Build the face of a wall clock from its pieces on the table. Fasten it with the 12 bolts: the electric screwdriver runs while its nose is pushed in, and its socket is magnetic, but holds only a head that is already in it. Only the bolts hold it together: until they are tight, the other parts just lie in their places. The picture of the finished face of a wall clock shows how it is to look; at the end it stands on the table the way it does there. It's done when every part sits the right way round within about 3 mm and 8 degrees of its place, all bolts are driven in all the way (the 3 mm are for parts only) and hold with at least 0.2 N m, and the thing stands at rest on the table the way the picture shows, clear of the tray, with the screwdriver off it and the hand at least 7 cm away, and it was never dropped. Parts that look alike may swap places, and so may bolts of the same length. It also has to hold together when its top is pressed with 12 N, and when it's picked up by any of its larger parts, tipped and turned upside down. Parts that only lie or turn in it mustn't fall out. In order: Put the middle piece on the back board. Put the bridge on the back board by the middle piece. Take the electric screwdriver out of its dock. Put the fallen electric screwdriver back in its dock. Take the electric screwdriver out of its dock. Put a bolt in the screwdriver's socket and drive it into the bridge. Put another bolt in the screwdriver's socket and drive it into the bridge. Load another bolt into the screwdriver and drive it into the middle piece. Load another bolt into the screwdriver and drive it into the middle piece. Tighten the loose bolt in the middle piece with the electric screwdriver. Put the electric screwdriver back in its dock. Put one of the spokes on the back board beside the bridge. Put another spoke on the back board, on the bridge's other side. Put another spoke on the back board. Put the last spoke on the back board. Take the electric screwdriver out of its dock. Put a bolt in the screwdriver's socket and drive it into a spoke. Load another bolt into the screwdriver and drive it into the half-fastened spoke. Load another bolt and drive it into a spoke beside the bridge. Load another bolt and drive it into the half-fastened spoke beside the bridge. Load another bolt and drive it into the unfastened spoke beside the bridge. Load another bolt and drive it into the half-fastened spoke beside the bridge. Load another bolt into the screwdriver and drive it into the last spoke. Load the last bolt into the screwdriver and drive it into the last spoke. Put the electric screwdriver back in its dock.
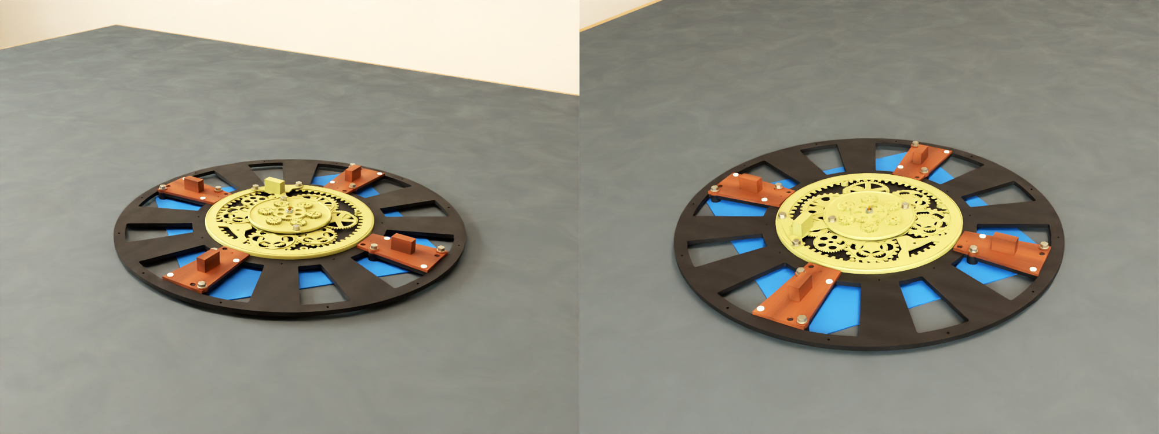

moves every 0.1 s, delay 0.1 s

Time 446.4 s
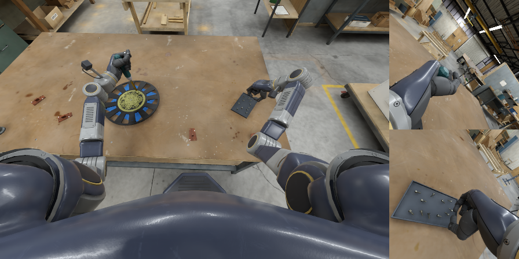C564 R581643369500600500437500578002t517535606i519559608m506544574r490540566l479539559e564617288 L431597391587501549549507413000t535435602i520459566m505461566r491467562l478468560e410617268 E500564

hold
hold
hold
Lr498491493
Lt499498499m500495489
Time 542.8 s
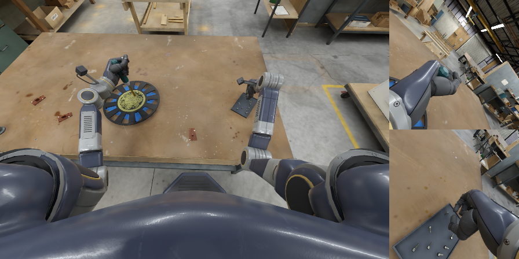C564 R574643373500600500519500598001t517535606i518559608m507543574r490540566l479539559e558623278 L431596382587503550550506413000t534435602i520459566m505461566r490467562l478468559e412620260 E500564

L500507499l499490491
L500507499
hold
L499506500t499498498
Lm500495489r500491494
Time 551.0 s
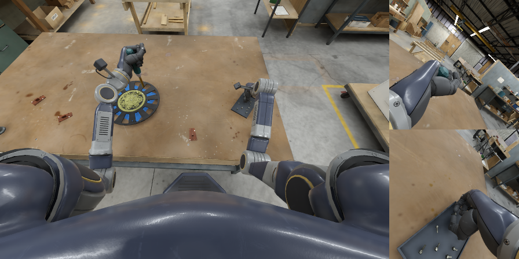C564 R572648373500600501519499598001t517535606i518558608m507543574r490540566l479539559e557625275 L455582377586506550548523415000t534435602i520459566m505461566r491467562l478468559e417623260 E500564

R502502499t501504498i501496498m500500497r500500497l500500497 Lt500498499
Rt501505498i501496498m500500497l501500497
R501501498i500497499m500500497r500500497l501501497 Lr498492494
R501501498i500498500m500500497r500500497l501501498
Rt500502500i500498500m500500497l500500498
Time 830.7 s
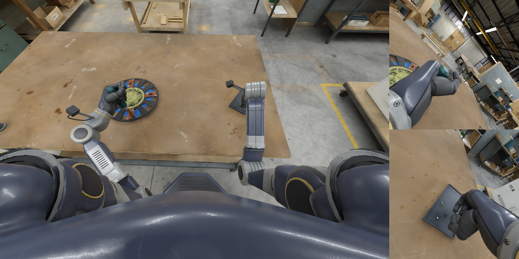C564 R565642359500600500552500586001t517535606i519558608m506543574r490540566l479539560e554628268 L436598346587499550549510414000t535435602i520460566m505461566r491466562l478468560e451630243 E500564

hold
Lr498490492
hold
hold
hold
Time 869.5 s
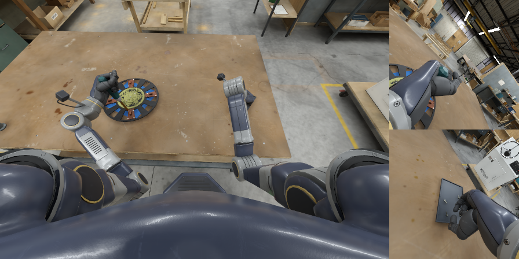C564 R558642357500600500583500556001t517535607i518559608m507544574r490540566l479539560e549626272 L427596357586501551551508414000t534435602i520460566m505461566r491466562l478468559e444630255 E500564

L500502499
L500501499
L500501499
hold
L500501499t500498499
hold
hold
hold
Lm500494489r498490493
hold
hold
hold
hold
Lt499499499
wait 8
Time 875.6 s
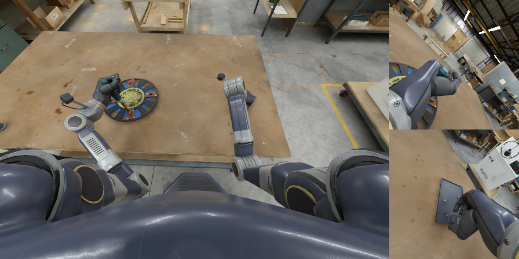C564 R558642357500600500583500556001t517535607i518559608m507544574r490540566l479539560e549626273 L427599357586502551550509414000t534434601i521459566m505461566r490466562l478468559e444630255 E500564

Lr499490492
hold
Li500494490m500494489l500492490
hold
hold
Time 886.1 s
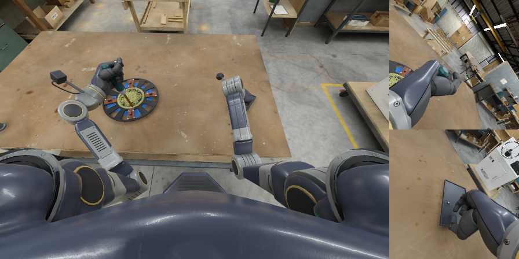C564 R558645360500600500583500556001t517535607i518559608m507544574r490540566l479539560e549625274 L438583357586503551551500414000t535435602i520460566m505461566r491466562l478468559e443630257 E500564

R500508503
R500506500
R500503499
R500502499 Li501494490r499490492
hold
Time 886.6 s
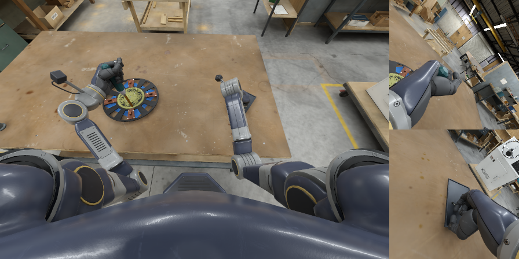C564 R557648361500600500583500556001t517535607i519559608m507544574r490540566l479539560e549625274 L438582357586503551551500414000t535435602i520460566m505461566r491466562l478468559e443630257 E500564

Ll500490491
hold
Lr499489493
hold
R501500498
R502501497
R504501495
R505501493i499500501
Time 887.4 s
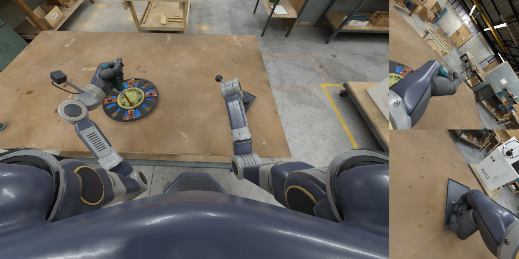C564 R557648361500600500583500556001t517535606i519558607m507544574r490540566l479539560e549625273 L438583357586503551551500414000t535435602i521460566m505461566r491466562l478468559e443630257 E500564

R504501493
R503501495
R503501497i499501501
Rt500501500i500500501
Rt500502499i500498499r500500499l500500499
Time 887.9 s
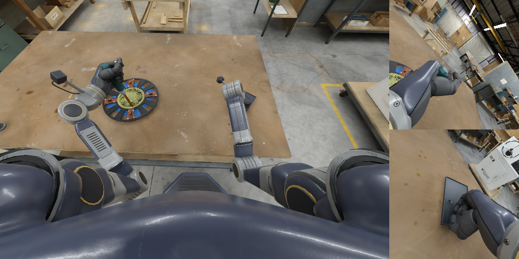C564 R559648359500600501583499556000t517536606i518558608m507544574r490540566l479539560e550626271 L438583357586503551551500414000t535435602i521460566m505461566r491466562l478468559e443630257 E500564

Rt501504498i501496498m500500497r500500497l500500498
Rt501505498i501495498l501500497
R500497499m500500497r500500497l501501497
R500497499i500497500m500500497r500500497
R500502499t500503499i500497499m500500497r500500497l501500498
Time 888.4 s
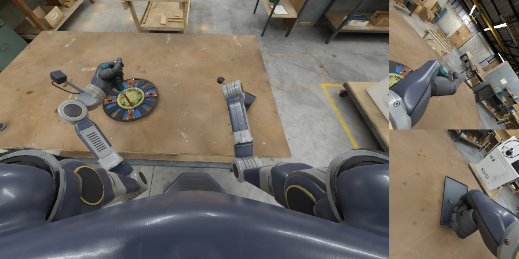C564 R559648359500600500583500556000t518540605i519554606m507544571r490540563l479539557e549626271 L438583357586503551551500414000t535435602i521460566m505461566r491466562l478468559e443630257 E500564

R501503499m500500497r500500497l500500498
R501500499m500500497l500500498 Ll499490490
Rt500502500m500500497r500501498l500501498
Rm500501498
Rr500502499
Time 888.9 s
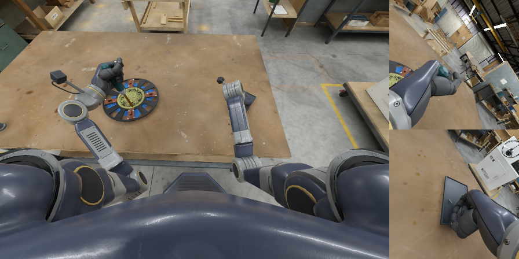C564 R559648359500600500583500556000t518540605i519553606m507544566r490540559l479540553e550626271 L438583357586503551551500414000t535435602i521460566m505461566r491466562l478468559e443630257 E500564

Rt500502499m500500501
hold
Rl500500501 Lr498489493
Rr500500501
hold
hold
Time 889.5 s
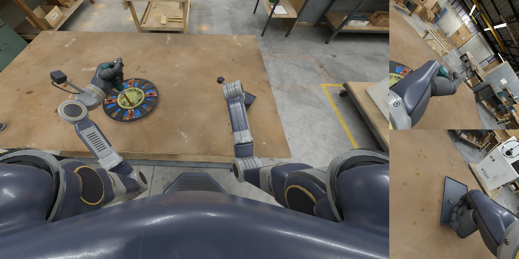C564 R559648359500600500583500556000t518540605i519553606m507544566r490542559l479540554e550626271 L438583357586503551551500414000t535435602i521460566m505461566r490466562l478468559e443630257 E500564

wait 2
R500499499m500500501r500499501l500500501 Li500494491
R500497499m500500502r500499502
R500493500m500500503l500499502
R500488500
R500486499r500500501
R501488499
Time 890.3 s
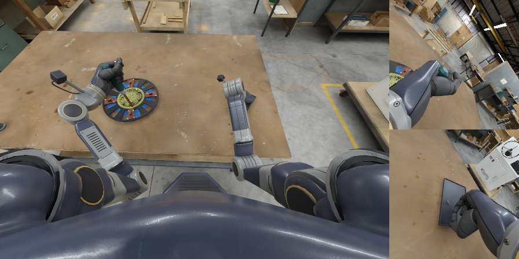C564 R559645359500600500583500556000t518540605i519553607m507544569r490541561l478539556e549626272 L438582357586503551551500414000t535435602i520459566m505461566r490466562l478468559e443630257 E500564

R501492499 Lr499489493
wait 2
R500499499
Li501494490
R500498499 L502498499
R498493499499498497500 L507497499499502500500
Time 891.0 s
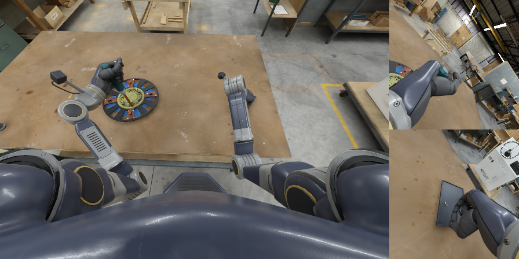C564 R559642359500600500583500556000t518540605i519553607m507544569r490541562l478539556e549625274 L438582357586503551551500414000t535435602i520459566m505461566r491466562l478468559e443630257 E500564

R494486499499494493500 L515496498500504500500
R487478497499488488500 L528493498501507501500
R483473494498484484500 L539491498501509501500
R485478493498482481500 L545489498501511501500
R489487492498481480500 L547489498501512500500
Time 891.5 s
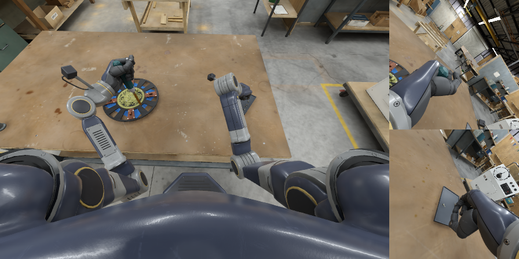C564 R554632357521598500569485571000t518540605i519553607m507544569r490541562l478539556e548625275 L452579356592503540540501408000t535435602i520459566m505461566r491466562l478468559e443630257 E500564

R489493491498481480500 L548489499501512500500
R489494490498481480500 L548489499501511501500
R488495489498481480500 L548489499501511501500
R488496489497481480500 L548489498501512500500r499490492
R488496489497481480500 L548490498501512500500
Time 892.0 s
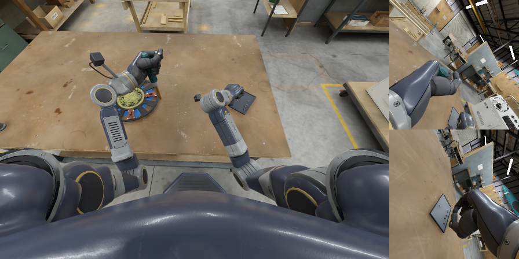C564 R548627352558581511525469592000t518540605i519553607m507544569r490541562l478539556e551628264 L482573355599501516516503401000t535435602i520459566m505461566r491466562l478468559e443628264 E500564

R488496489498481480500 L548489499501511501500
R487497488498481481500 L548489499501511501500
R486497488498481481500 L547489499501512500500
R486498487498481480500 L547489499501512500500
R486498487498481480500 L547490499501511501500r499489493
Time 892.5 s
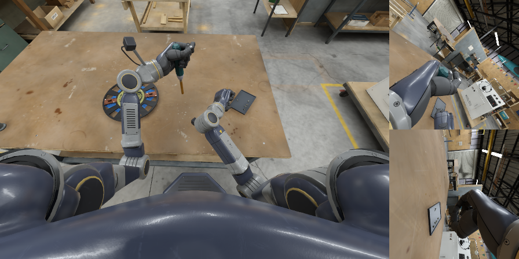C564 R542625348575559531484471594000t518540605i519553607m507544569r490541562l478539556e553630253 L505569354600501496496505400000t535435602i520459566m505461566r491466561l478468559e444626273 E500564

R486499488498481480500 L547489499501511501500
R486500489498481480500i501496498 L547489498501511500500
R486500491498481480500t500503499 L545494496502510500500
R486499495498482481500t500504499i501495498r500500499 L539502494501508500500e508493512
R484499503499486486500t500505498i501495497m500500499l501501499 L528510492
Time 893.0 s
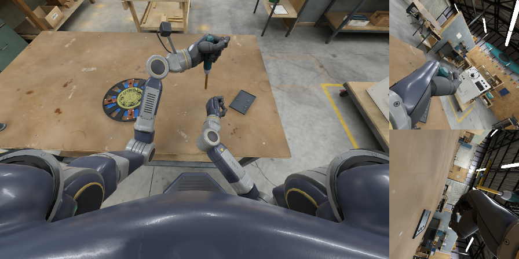C564 R534624344576531557443490582000t518540605i519553607m507544569r490541562l478539556e557630237 L531565352597501475475507403000t535435602i520459566m505461566r491466562l478468559e449620286 E500564

R480499510499491491500t500506497i501494496 L516515491i501494490
R480499518500495494500t500507497i501493496r499500499 L508514493501500501500
R483499521500497497500t500507496m500500499l500500499 L504508495l500490490
R488499517500498499500t501508496i502492495r500501499 L501503497
R493499510500498499500t501509495i502491494m500500498r500501499l500500499 L500500498
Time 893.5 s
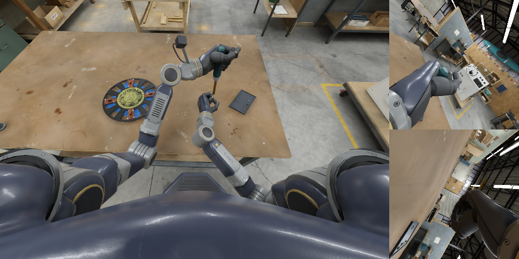C564 R525623352572521566432499574000t518541606i519553607m507544568r490541560l479540555e556630243 L538571349596501473473507404000t535435602i521460566m505461566r491466562l478468559e451621284 E500564

R497499503i501490494r500501499
Rt501510494r500500499
Rt502511494i502489493m500500499r500500498l500501499
Rt502512493 Lr498489493
Ri503488492m500500499
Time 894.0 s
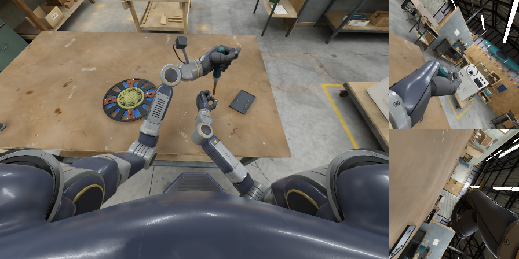C564 R523623354571521567431500573000t517540606i519553608m507544566r490542558l478541553e555630246 L538571349596501473473507404000t535435602i521460566m505461566r490466562l478468559e451621283 E500564

Rt503513492i503488491l500500499
Ri503487491m500501499r500501499 L500499499
Rt503514491m500501498
Ri503486490r500501499l501500499
hold
Rr500500499l500501499
hold
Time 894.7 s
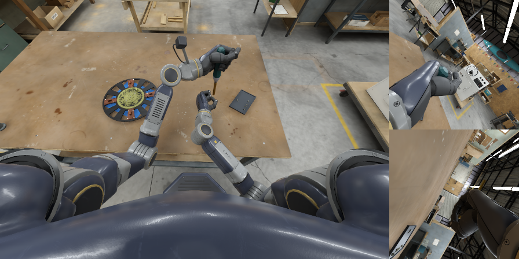C564 R523623354571521567431500573000t517540606i519553608m507545563r490543557l479541552e555630246 L538571349596501473473507404000t535435602i521460566m505461566r490466562l478468559e451621283 E500564

hold
hold
Rt503515491
Rm499500499 Ll499490491
Lr499489493
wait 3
L500499500500498501500
L500499501501495501500
L500500503501489501500
L501500505500483500500
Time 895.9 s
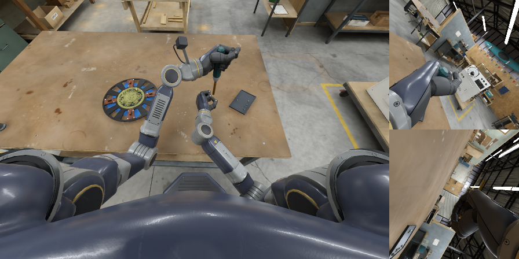C564 R523623354571521567431500573000t517541606i519553608m506545562r490543556l478542551e555630246 L538571350597501476476508403000t535435602i521460566m505461566r491466562l478468559e451621283 E500564

L501499507500479500500
L501499508500478501500
L501498506500481500500
L501498504501486500500l499491490
L501499502501492501500
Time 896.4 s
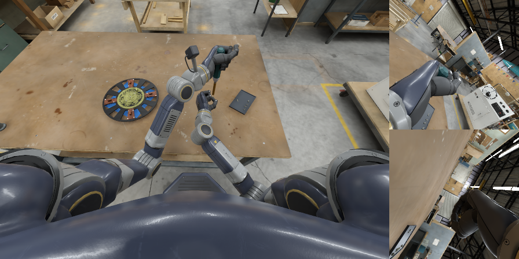C564 R523623354571521567431500573000t517541606i519553608m506545562r490543556l478542551e555630246 L538571355599501511511507401000t535435602i521459566m505461566r491466562l478468559e456625275 E500564

hold
L499499499500499500500
Ll500490490
Li500494490
hold
